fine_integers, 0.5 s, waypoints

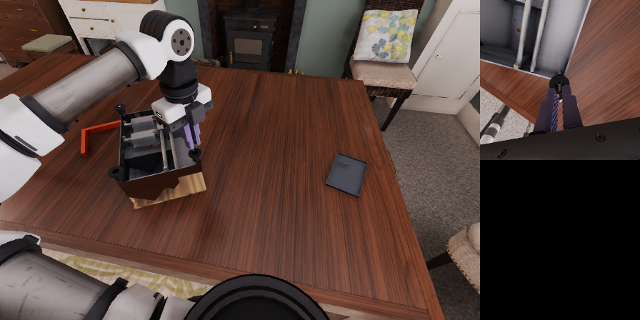R 597 193 187, -1 -2 -100, 86 -51 0, 8. Base. Head 11 48. Camera 247 15 542, 66 13 -74, 19 -98 0
59661,19347,18687,27235,15410,-226,824,0,0,0,1889,8388

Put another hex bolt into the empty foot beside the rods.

59558,19249,18068,27236,15430,-211,0,30,2,1,1745,8388
